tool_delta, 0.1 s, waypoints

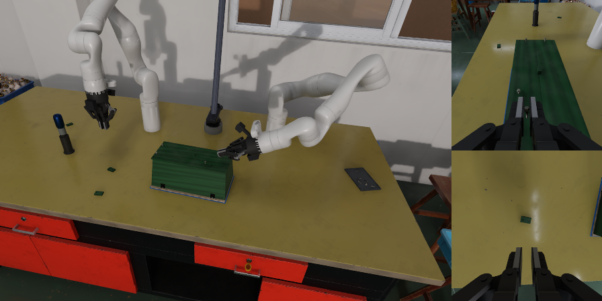R -460 578 974, 0 100 0, 97 0 -24, 11. L 24 607 849, -87 45 21, 23 -1 97, 6. Camera 809, 3 58 82, 100 -5 0

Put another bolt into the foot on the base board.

R501500500500500500500 L506492515501505500494
